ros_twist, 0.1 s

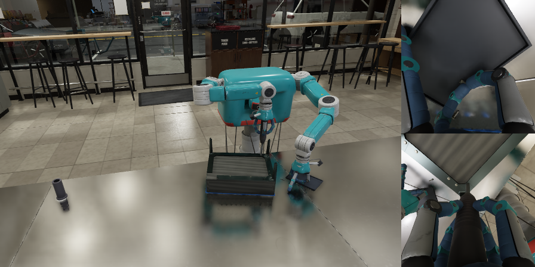R 394 -83 219, -1 1 -100, -96 28 1, 25, tips 0 -19 122, 18 0 122, 0 20 122, -19 0 122. L 539 58 1, 0 0 -100, 80 60 0, 0, tips 0 6 110, 94 0 110, 0 -6 110, -95 0 109. Base. Camera 1484 -544 793, -89 12 -45, 15 99 -3

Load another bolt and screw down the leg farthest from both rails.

right_twist: {linear: {x: 0.000, y: 0.000, z: 0.000}, angular: {x: 0.00, y: 0.00, z: 0.00}}
right_gripper: {position: 0.010}
right_thumb: {thumb_x: 0.000, thumb_y: 0.000, thumb_z: 0.000}
right_index: {index_x: 0.000, index_y: 0.000, index_z: 0.000}
right_middle: {middle_x: 0.000, middle_y: 0.000, middle_z: 0.000}
right_ring: {ring_x: 0.000, ring_y: 0.000, ring_z: 0.000}
left_twist: {linear: {x: -0.001, y: 0.001, z: 0.013}, angular: {x: 0.00, y: 0.00, z: 0.00}}
left_gripper: {position: 0.000}
left_thumb: {thumb_x: 0.000, thumb_y: 0.000, thumb_z: 0.000}
left_index: {index_x: -0.013, index_y: 0.000, index_z: 0.009}
left_middle: {middle_x: 0.000, middle_y: 0.000, middle_z: 0.000}
left_ring: {ring_x: 0.000, ring_y: 0.000, ring_z: 0.000}
cmd_vel: {linear: {x: 0.000, y: 0.000}, angular: {z: 0.00}}
